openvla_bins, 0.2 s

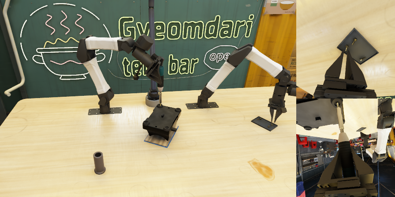R 63 -87 1184, 77 63 2, 34 -45 83, 32. L 682 118 1270, 3 88 47, -92 -17 36, 11. Camera 761, 1 -87 -49

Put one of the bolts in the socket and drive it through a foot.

126 125 127 127 129 126 73 128 128 128 128 128 128 39
